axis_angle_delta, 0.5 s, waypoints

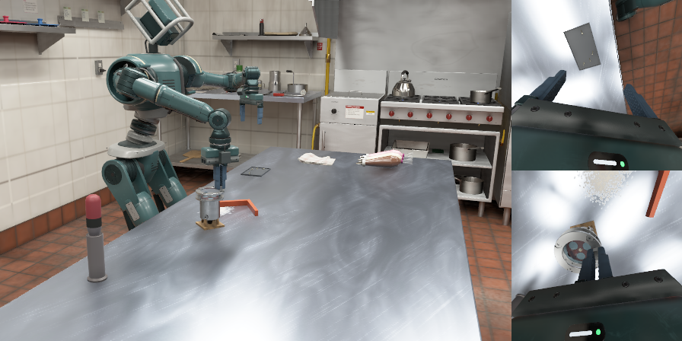R 510 -449 130, 0 -1 -100, 67 74 -1, 7. L 355 285 232, 0 -1 -100, -87 49 0, 106. Base. Camera 1110 -1877 553, -31 92 -24, 95 32 1

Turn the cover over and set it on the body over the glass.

right position: -0.2 0.1 -1.0; rotation: 0.00 0.01 1.00 0.6; gripper: 0.0
left position: 0.0 0.0 0.0
